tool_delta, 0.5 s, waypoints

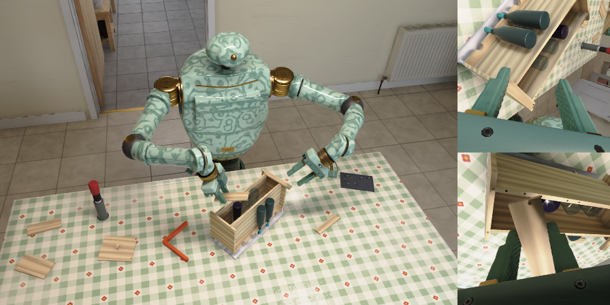R -4 1071 961, 39 92 6, 22 -16 96, 32. L 263 1070 1053, -74 66 -12, -67 -74 9, 54. Base. Camera 1318, 1 67 74, 100 -1 0

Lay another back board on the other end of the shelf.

R520470530528537555469 L527387476547478549505
